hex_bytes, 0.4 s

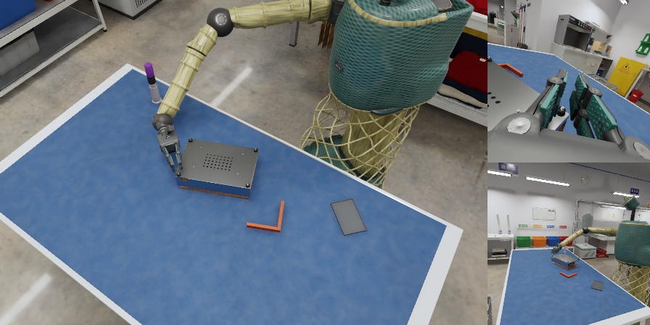R -275 1224 890, 34 3 -94, -94 2 -34, 16. Base. Camera 2132, -1 81 59, 100 1 0

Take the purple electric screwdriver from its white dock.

8E97DF59294054272DBE0800800800
